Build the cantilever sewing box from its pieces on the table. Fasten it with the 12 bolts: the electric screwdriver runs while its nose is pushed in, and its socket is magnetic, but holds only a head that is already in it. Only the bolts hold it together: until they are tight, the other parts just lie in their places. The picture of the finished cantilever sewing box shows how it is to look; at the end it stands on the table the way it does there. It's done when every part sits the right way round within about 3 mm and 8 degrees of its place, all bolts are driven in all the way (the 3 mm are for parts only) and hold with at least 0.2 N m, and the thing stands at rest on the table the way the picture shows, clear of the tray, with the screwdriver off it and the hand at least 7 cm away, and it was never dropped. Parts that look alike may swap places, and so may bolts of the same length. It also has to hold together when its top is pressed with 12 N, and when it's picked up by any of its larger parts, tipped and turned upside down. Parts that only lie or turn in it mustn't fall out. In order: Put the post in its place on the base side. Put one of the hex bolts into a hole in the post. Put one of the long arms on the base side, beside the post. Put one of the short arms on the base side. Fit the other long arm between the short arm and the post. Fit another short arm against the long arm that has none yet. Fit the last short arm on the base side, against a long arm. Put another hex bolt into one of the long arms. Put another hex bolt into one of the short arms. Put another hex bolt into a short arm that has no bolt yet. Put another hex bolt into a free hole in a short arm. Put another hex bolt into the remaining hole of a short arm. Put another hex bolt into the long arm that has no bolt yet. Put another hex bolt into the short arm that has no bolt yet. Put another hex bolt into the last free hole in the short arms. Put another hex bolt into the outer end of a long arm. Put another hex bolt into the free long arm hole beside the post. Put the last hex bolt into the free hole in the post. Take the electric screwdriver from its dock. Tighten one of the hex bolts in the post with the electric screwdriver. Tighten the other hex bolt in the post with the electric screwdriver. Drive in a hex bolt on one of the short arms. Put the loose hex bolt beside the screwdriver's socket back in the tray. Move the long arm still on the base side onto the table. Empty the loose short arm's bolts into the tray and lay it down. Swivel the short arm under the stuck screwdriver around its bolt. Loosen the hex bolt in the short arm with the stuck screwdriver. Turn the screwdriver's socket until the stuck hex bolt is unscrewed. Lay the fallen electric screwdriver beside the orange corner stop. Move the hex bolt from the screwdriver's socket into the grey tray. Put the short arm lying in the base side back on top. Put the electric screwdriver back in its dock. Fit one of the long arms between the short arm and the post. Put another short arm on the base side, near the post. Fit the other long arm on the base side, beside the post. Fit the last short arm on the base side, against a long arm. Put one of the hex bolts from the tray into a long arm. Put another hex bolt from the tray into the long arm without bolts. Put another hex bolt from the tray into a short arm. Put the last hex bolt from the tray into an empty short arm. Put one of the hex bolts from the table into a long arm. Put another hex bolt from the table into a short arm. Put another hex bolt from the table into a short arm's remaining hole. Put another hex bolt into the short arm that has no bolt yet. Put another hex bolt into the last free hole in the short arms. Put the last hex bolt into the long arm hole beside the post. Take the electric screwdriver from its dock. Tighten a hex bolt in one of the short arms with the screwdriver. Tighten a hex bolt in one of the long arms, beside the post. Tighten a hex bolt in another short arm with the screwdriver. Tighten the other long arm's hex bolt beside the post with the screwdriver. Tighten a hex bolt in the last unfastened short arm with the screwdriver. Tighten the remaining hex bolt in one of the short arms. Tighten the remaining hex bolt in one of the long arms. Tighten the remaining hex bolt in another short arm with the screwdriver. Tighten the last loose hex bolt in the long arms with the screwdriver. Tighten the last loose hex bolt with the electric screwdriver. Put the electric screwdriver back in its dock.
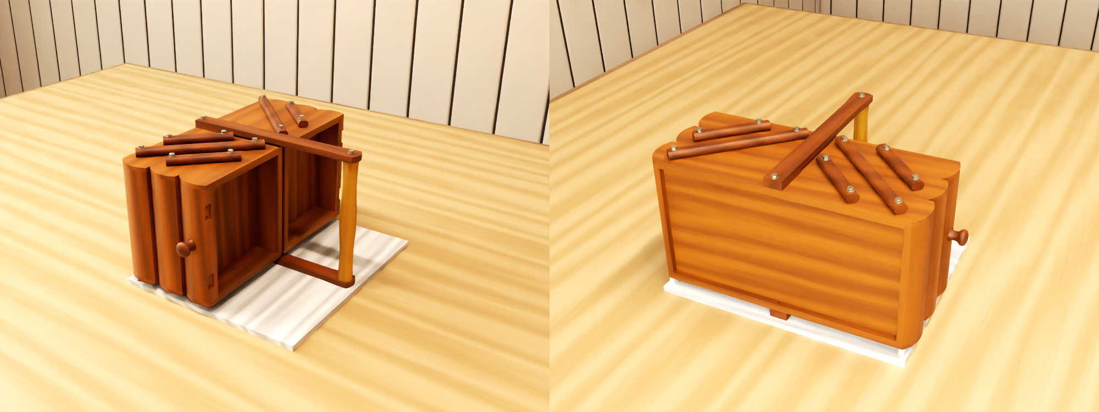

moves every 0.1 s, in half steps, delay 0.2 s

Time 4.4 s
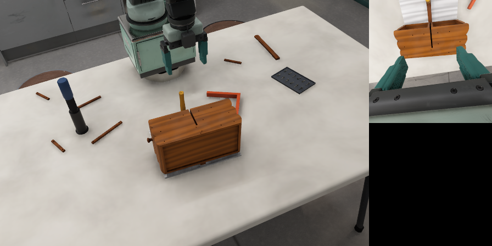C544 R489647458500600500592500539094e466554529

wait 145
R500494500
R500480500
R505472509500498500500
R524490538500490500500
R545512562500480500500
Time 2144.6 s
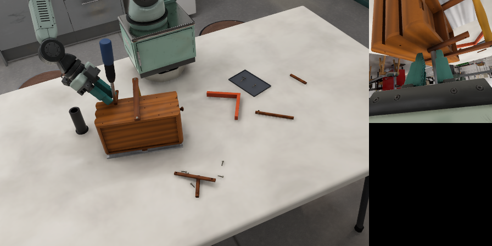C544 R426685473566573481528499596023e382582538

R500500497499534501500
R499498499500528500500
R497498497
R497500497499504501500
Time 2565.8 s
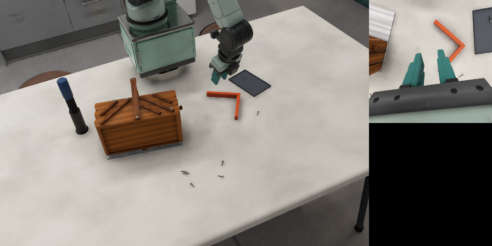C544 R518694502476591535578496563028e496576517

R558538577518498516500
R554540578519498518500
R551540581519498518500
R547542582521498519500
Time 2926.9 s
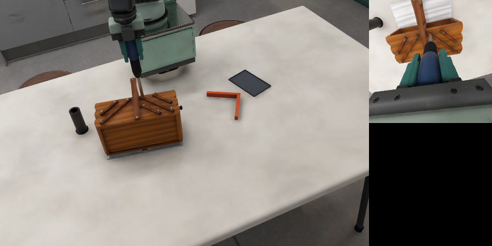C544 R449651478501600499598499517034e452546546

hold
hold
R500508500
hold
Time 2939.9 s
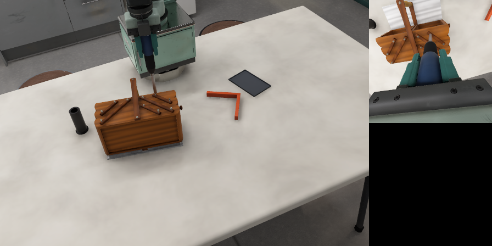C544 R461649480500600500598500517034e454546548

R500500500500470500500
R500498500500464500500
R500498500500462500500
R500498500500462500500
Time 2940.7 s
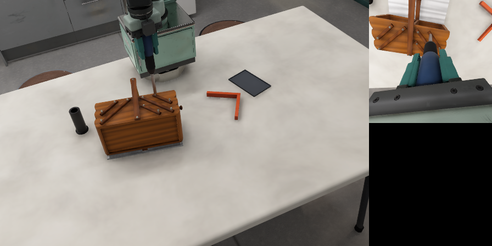C544 R461649480500600500584500554034e454546548

R500498500500540500500
R499498499500540500500
R499498499500536500500
R500498500500522500500
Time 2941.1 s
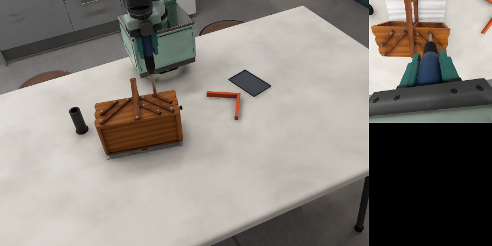C544 R460649480500600500595500531034e454546548

hold
hold
hold
hold
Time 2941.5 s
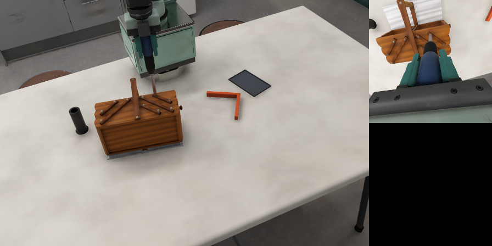C544 R460649480500600500598500518034e454546548

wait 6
R500500500
hold
R499500499
hold
R500500500500502500500
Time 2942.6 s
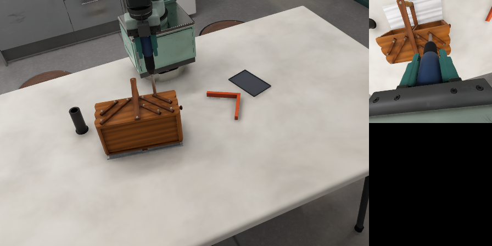C544 R460650480500600500598500518034e454546548

hold
hold
hold
hold
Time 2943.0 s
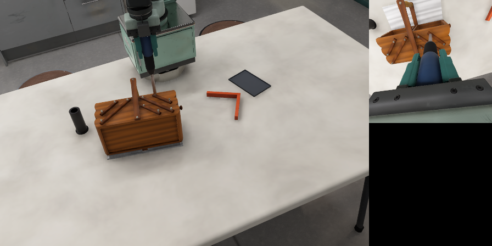C544 R460650480500600500599500517034e454546548

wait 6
R500498497
hold
hold
R500500500
R500502500
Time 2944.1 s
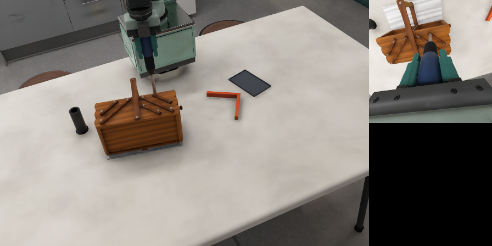C544 R460650480500600500599500517034e454546547

R500506500
R500508500
R500508500
R500510500
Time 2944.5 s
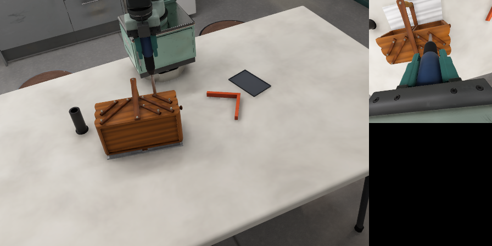C544 R460650480500600500599500517034e454546547

hold
hold
hold
hold
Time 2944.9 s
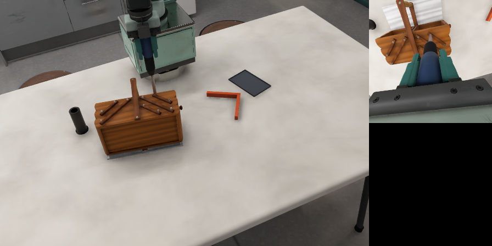C544 R460651480500600500598500517034e454546547

R500508500
hold
hold
hold
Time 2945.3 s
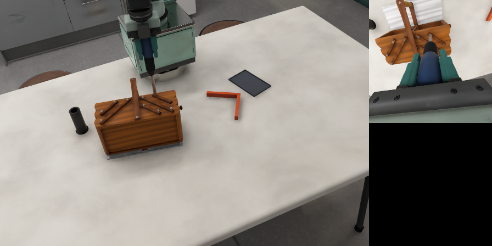C544 R460651480500600500598500517034e454546547

hold
hold
R500508500
hold
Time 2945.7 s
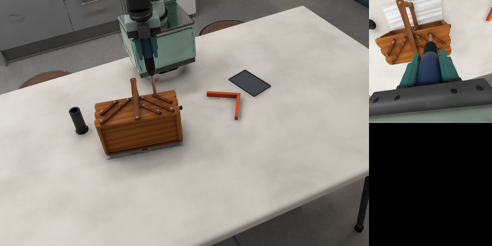C544 R460651480500600500598500517034e454546547

hold
hold
hold
hold
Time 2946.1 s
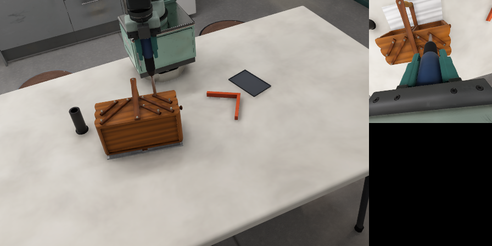C544 R460651480500600500598500517034e454546547

R500508500
hold
hold
hold
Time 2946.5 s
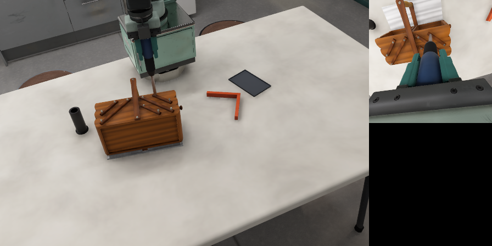C544 R460651480500600500598500517034e454546547

hold
hold
R500508500
hold
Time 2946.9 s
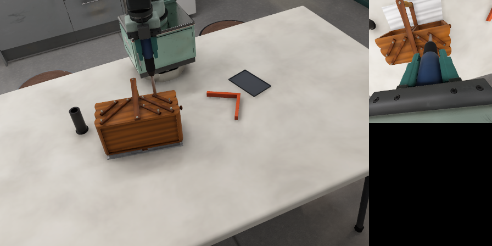C544 R460651480500600500598500517034e454546547

hold
hold
hold
hold
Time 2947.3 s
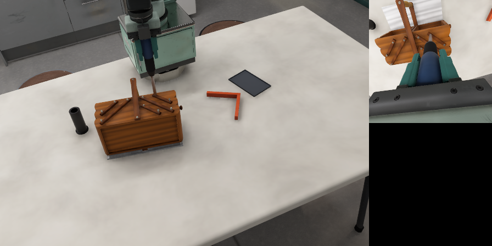C544 R460652480500600500598500517034e454546546

R500508500
hold
hold
hold
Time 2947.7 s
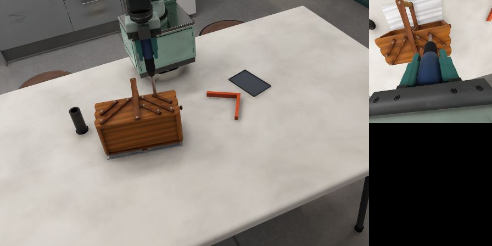C544 R460652480500600500598500517034e454546546

hold
R500508500
hold
hold
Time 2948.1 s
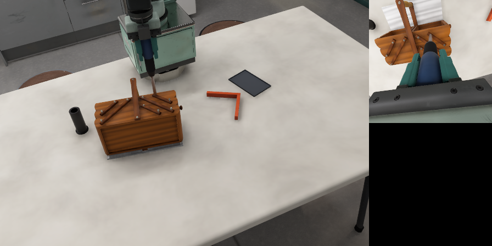C544 R460652480500600500598500517034e454546546

hold
hold
R500508500
hold
